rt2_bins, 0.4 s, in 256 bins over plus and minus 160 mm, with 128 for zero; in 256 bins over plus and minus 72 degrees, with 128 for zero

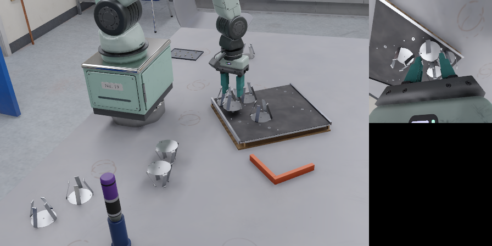R 343 40 112, 0 0 -100, -98 20 0, 43. Camera 715 -1230 812, -34 78 -52, 93 36 -7

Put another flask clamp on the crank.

0 128 130 124 128 128 129 166
